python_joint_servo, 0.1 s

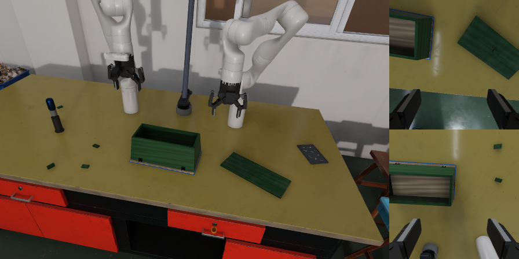R joints -2 20 -39 77 12 87 144, 449 -151 360, 0 0 -100, 0 -100 0, 85. L joints -34 33 -73 84 31 86 135, 482 266 316, 0 0 -100, -11 99 0, 85. Camera 1310 262 809, -81 -11 -58, -17 98 5
right.servo_j([-0.034, 0.346, -0.682, 1.349, 0.216, 1.517, 2.514])
right.gripper.move(0.085)
left.servo_j([-0.601, 0.574, -1.276, 1.467, 0.550, 1.502, 2.363])
left.gripper.move(0.085)

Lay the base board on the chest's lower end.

right.servo_j([-0.049, 0.373, -0.671, 1.235, 0.228, 1.608, 2.562])
left.servo_j([-0.695, 0.566, -1.224, 1.579, 0.541, 1.382, 2.245])
